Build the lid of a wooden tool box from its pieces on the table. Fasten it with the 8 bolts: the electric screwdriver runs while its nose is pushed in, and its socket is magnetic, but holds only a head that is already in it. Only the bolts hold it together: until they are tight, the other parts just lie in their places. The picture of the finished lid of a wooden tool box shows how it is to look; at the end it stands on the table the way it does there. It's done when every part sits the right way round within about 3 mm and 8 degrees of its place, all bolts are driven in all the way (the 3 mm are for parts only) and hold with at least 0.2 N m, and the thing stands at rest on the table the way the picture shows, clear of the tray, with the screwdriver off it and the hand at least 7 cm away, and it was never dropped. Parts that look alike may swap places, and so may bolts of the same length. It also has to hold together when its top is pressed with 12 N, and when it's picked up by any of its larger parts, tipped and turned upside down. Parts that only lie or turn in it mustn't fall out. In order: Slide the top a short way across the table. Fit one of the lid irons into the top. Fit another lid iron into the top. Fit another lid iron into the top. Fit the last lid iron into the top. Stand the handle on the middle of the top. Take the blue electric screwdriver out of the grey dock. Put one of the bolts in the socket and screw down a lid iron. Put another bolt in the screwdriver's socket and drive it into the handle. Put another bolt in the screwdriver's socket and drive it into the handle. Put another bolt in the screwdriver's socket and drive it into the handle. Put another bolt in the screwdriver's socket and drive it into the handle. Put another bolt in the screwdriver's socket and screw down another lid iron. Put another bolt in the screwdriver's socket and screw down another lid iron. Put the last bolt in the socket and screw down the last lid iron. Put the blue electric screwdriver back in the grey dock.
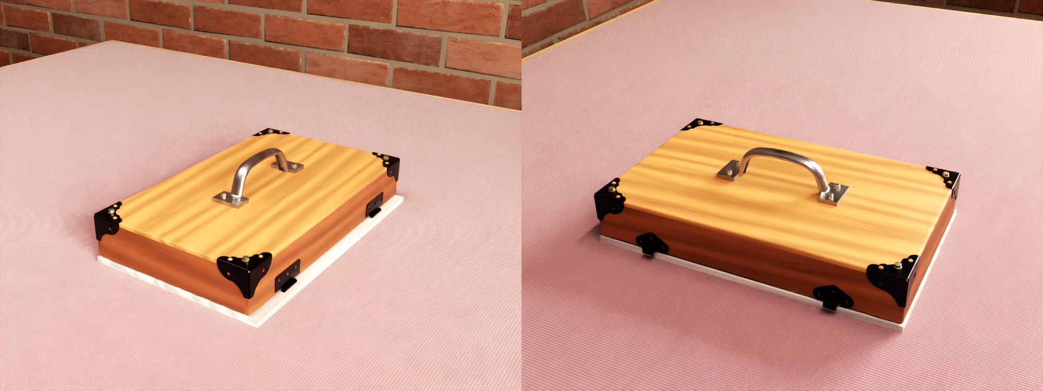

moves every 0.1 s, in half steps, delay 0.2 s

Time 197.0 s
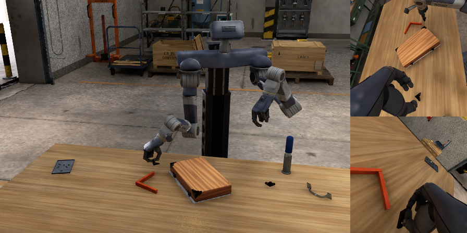C520 R467718666500600500401500489000t518539606i519551608m506544567r490542559l478540554e521702734 L604657651528595510586470542029t515475624i524432626m507431625r490460566l479461560e650653694

R536486484500480500500
R546482479500476500500t501503498
R555480474500470500500
R561478471500466500500
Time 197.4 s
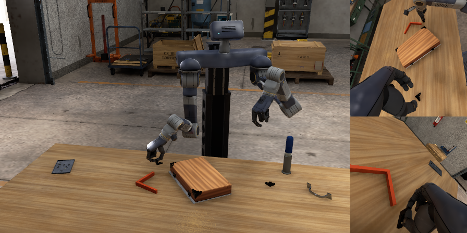C520 R474716662500600500403500476000t518539606i519551608m506544567r490542559l478540554e521702735 L604657651528595510586470542029t515475624i524432626m507431625r490460566l479461560e650653694

R565476469500464500500
R565476469499464499500
R568478469499464499500
R566478471500464500500
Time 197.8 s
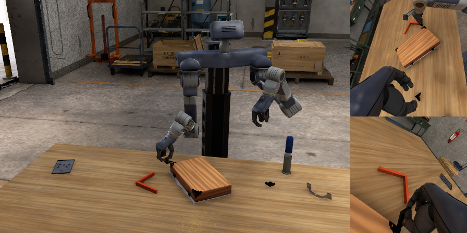C520 R488711655500600500413500451000t518539606i519551608m506544567r490542559l478540554e521702734 L604657651528595510586470542029t515475624i524432626m507431625r490460566l479461560e650653694

R566480471500464500500
R568480469499464499500
R566480468499464499500
R566482468500464500500
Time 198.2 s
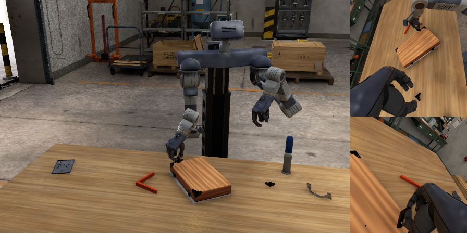C520 R503707648500600500429500429000t518539606i519551608m506544567r490542559l478540554e522701731 L604657651528595510586470542029t515475624i524432626m507431625r490460566l479461560e650653694

R566484468500464500500
R566484468500464500500
R565484469499464499500
R565486469499462499500t500503499
